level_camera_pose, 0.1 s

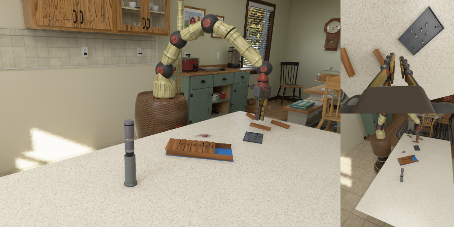R 524 381 1334, 0 100 -1, -92 0 -39, 14. Base. Camera 474, 0 27 96, 100 -2 0
R631595583500600499408500461014 B500500500

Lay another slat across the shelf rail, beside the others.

R631595585500600499422500438028
